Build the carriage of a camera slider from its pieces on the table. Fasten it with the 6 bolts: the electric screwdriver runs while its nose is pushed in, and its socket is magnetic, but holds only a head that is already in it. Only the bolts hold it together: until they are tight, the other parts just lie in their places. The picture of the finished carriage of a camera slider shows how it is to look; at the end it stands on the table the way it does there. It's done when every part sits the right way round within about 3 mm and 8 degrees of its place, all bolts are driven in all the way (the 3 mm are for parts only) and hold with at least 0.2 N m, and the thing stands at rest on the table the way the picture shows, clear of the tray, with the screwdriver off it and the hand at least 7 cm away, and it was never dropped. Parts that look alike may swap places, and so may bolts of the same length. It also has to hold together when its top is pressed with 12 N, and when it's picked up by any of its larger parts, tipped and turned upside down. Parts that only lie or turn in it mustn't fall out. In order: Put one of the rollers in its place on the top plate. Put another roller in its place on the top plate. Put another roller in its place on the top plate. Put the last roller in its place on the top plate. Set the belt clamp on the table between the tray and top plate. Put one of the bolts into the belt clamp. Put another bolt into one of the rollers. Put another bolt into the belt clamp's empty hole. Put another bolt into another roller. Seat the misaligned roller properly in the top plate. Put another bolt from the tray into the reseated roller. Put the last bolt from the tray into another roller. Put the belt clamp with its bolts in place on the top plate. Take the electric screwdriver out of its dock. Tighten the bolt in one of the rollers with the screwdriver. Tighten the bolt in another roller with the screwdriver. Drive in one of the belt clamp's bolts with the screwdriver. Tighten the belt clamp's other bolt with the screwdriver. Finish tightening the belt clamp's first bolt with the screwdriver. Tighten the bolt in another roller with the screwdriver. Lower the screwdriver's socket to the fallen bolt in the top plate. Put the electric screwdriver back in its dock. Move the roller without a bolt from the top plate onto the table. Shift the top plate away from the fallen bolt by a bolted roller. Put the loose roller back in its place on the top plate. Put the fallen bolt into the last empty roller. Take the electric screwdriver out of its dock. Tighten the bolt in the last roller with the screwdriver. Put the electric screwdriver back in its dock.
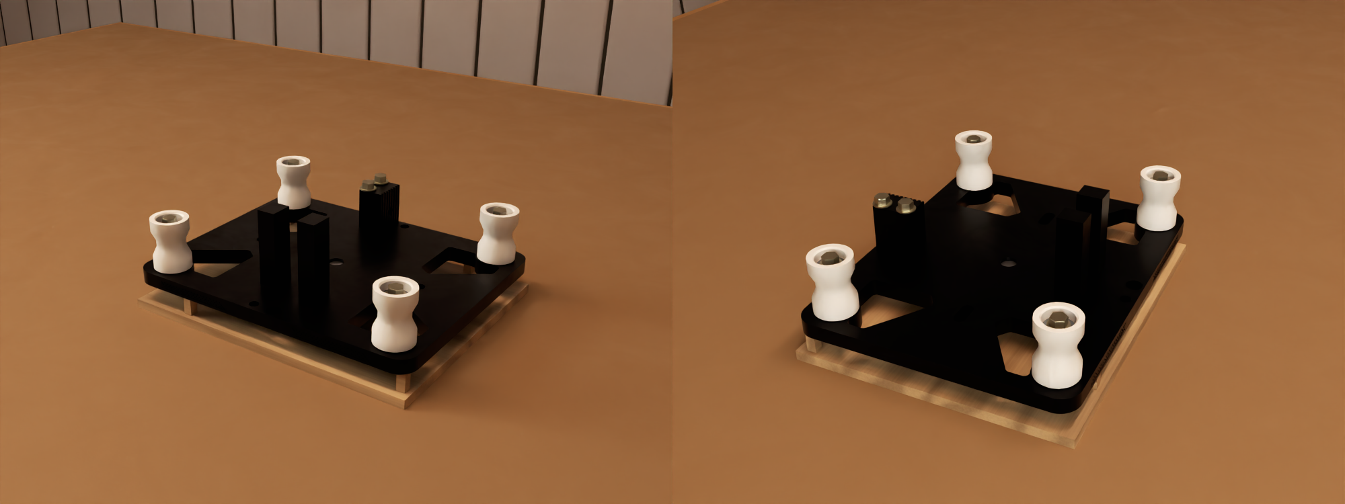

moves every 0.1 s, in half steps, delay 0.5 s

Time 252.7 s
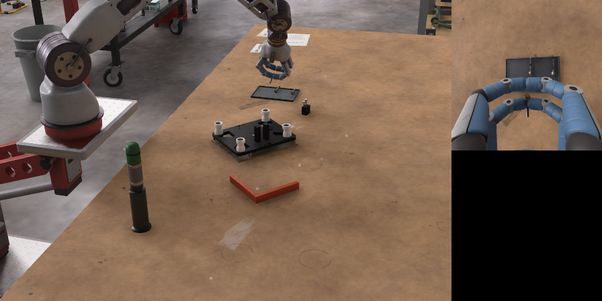C528 R530712782497589546594518472000t518494629i518505628m482508629r482493629e464596721

R472486398535488492500
R474486397535488492500
R472488393536488494500
R472488393536490494500
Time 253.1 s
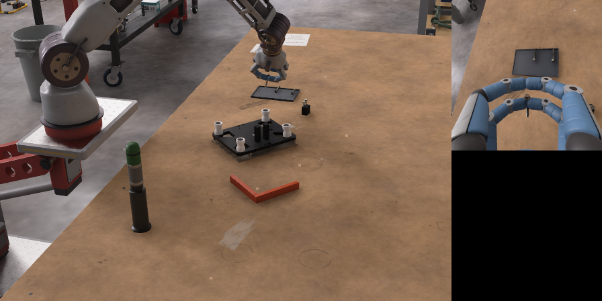C528 R525707764497576565597519482000t518494629i518505628m482507629r482493629e464590706

R473490395534490495500
R472490398533490493500
R470490398533488493500
R469490396536488494500
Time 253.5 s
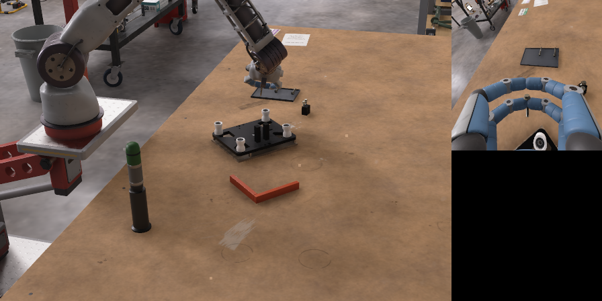C528 R519703743495558582598516494000t518494629i518505628m482507629r482493629e467591688

R471492394536490494500
R472496393534490495500
R476498396532490494500
R477504406528490495500
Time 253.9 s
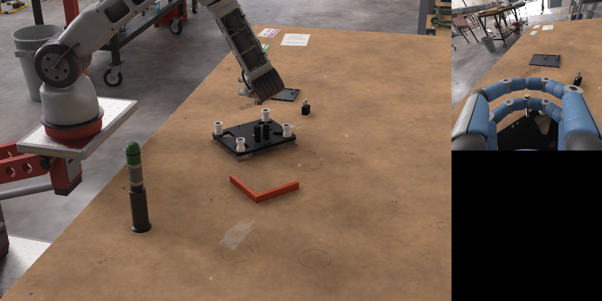C528 R513700722492536593599512504000t518494629i518505628m482507629r482494629e470598671

R476510417521494495500
R478520436512496498500
R484528453506498500500
R491530473
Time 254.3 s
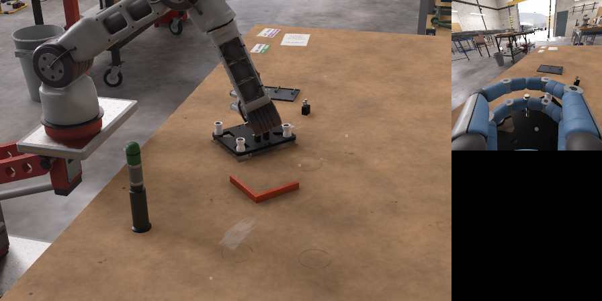C528 R507697700486513598599505514000t518494629i518505628m482507629r482494629e472609653

R496528489
R499518498
hold
hold
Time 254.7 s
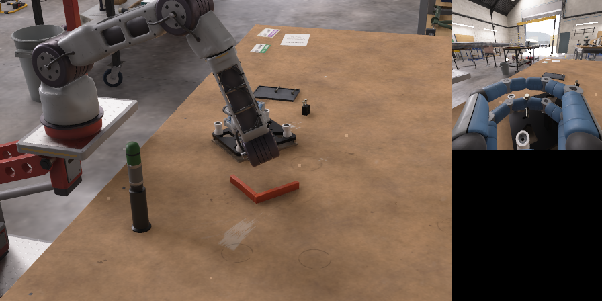C528 R502700684482501598598500518000t518494629i518505628m482507629r482494629e472618643

R501500502
hold
hold
hold
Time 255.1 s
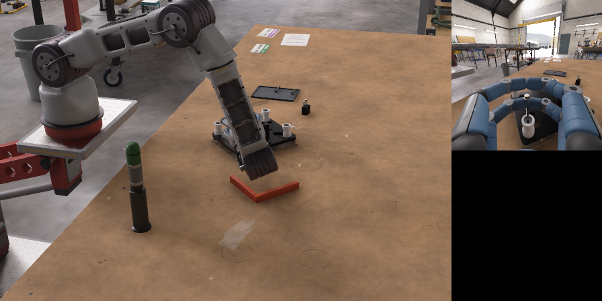C528 R502704682482500598598500518000t518494629i518505628m482507629r482494629e472622641

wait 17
R500502500t500506497i500491495m500490494r500510494
R500508500t500505497i500492495
R500514500i500492496m500491495r500509495
R501516502
R501512502t500504497i500493496
hold
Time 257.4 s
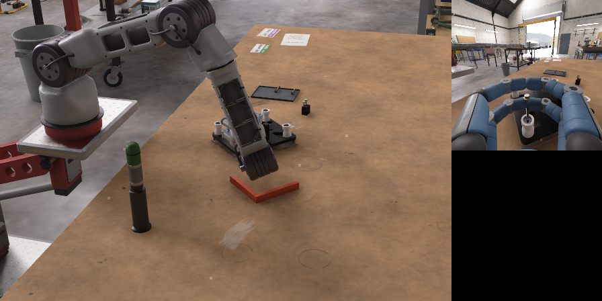C528 R502704682482500598598501518000t518494629i518505628m482507629r482494629e472622642

Rt500504498m500492496r500508495
hold
hold
Rm500492495
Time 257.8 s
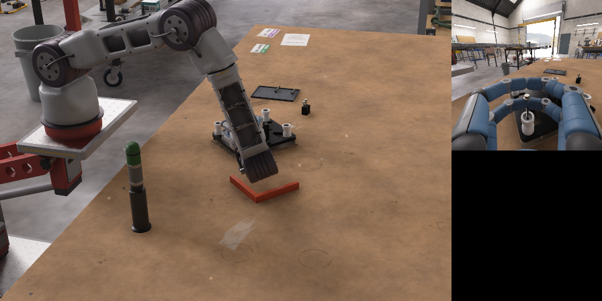C528 R502707682482500598598501518000t518494629i518505629m482507629r482494629e473624641

hold
hold
hold
hold
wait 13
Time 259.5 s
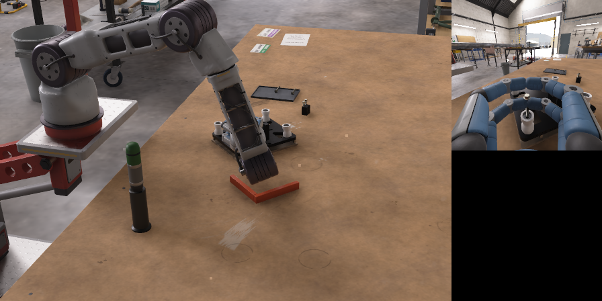C528 R502708682482500598598501518000t518494629i518505629m482507629r482494629e473624641

hold
hold
hold
hold
R499500498
R499502496
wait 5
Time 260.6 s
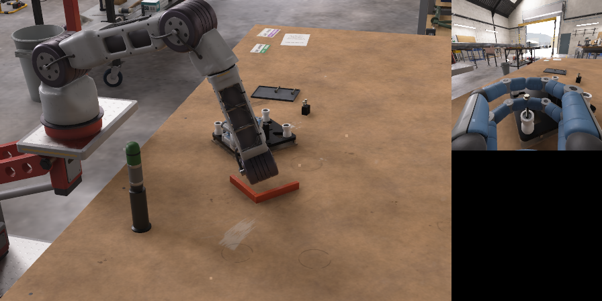C528 R502708682482500598598500518000t518494629i518505629m482507629r482494629e473624641

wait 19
R499500503
hold
hold
hold
hold
hold
hold
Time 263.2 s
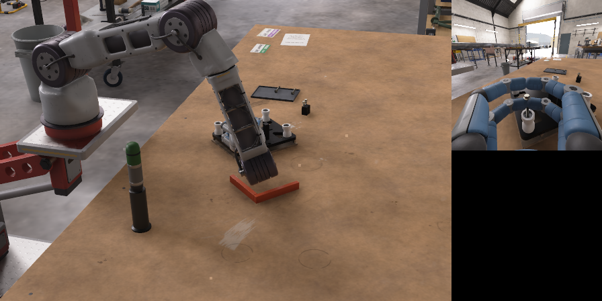C528 R501708682482500598598501518000t518494629i518505629m482507629r482494629e473624641

hold
hold
hold
hold
hold
hold
hold
hold
hold
hold
hold
hold
hold
hold
hold
hold
hold
hold
hold
hold
hold
R502498499
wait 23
R500502500
R500504500
R499508503
hold
R500502500
hold
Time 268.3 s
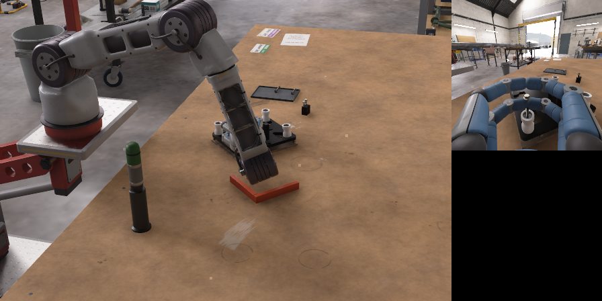C528 R502708682482500598598500518000t518494629i518505629m482507629r482494629e473624641

hold
hold
hold
hold
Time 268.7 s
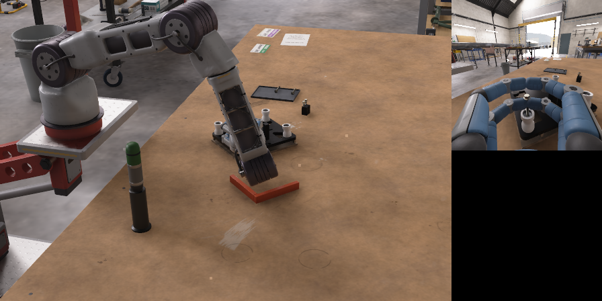C528 R501709682482500598598500518000t518494629i518505629m482507629r482494629e474625641

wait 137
R500504500
hold
R500504500
hold
hold
hold
hold
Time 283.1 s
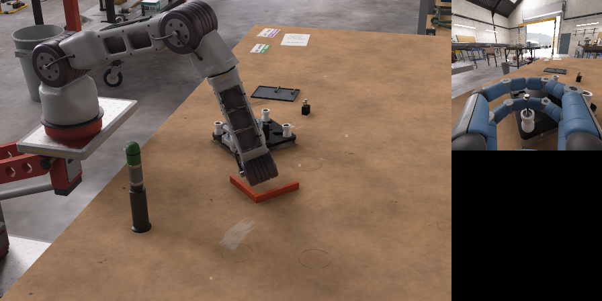C528 R502709682482500598598501518000t518494629i518505629m482507629r482494629e474626641

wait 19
R500502500t500504498i500495497m500494497r500506496
R500508500t500503498m500495497r500505497
R500512500i500496498
R500512500t500502499i500497498m500496498r500504498
R499508498i500498499m500497498r500503498
Rt500500501i500499500m500498500r500501500
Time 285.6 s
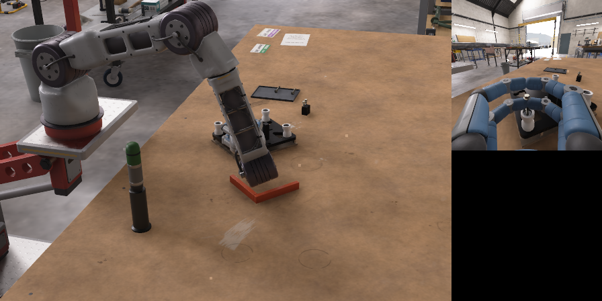C528 R502709682482500598598500518000t518494629i518505629m482507629r482494629e474626641

R501502497t500496501i500504501m500503501r500496501
Rt500495501i500505501m500504501r500495501
Rm500505501r500495501
Rt500500501i500501501m500501501r500499501
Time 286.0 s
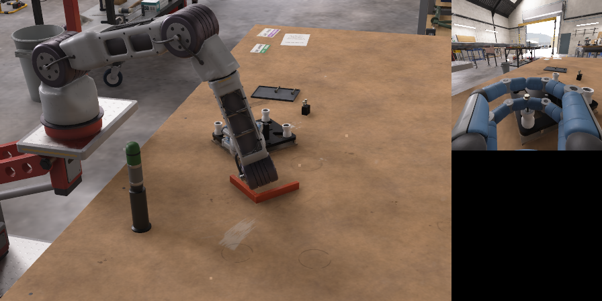C528 R501712682482500598598501518000t518494629i518506629m482507629r482494629e474628641

Rt500498500i500503500m500502500r500498500
R500502500
hold
Rt500500499i500500501
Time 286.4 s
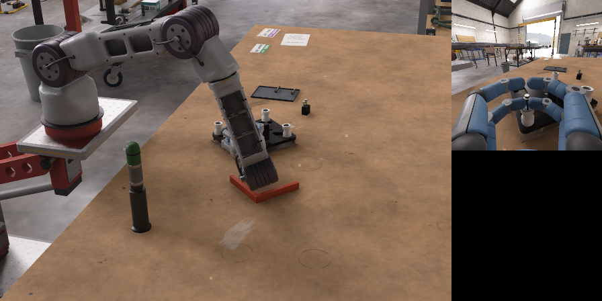C528 R502712682482500598598500518005t518489631i518510630m482511630r482489630e474628640

Rt500498500i500502500m500502500r500498500
R500498500r500498500
Ri500502500r500498500
Rt500500501i500501500r500499500
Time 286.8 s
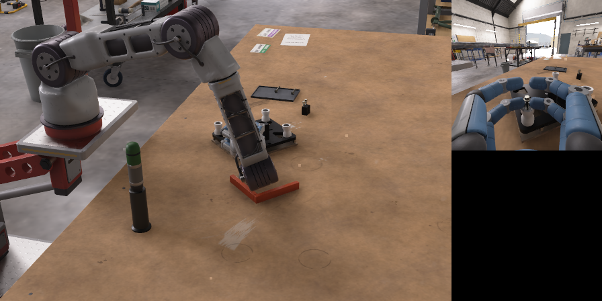C528 R502712682482500598598501518009t518487631i518512630m482512630r482488631e474628640

R499500498t500498500i500503500m500503500r500497500
R499498498
R503482501499498498500i500502500r500498500
R505460509497498497500
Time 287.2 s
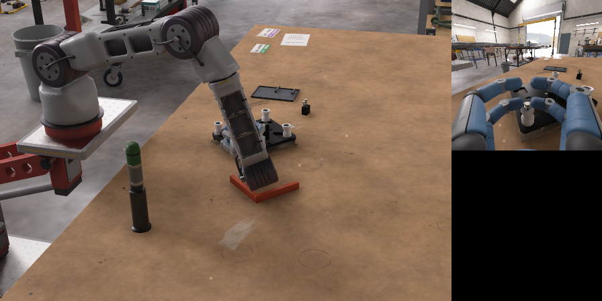C528 R502712682482500598598500518012t518486631i518514630m482514630r482486631e474628640

R515456520490496491500
R527468531483492482500
R536484537479490475500
R533492535476490472500
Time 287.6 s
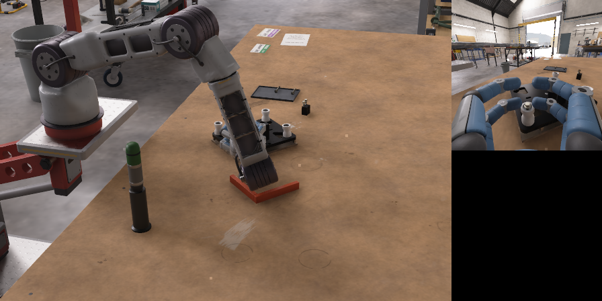C528 R502711682482500598598500518016t518484631i518516630m482516630r482484631e474627641

R530496532476490472500
R529496530476490472500
R529498530474490473500
R529498530474490473500
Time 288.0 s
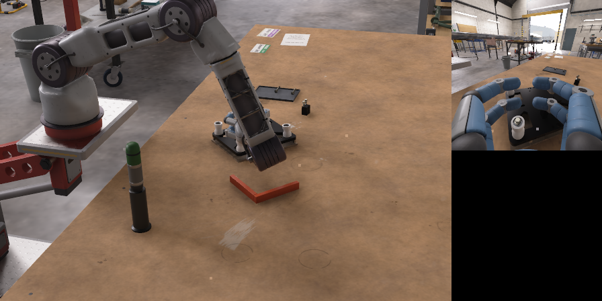C528 R507704687478513597597491523016t518484631i518516630m482517630r482484631e474617648

R527500531474490473500
R527500531476490472500
R525500532476490472500
R525500532474490473500
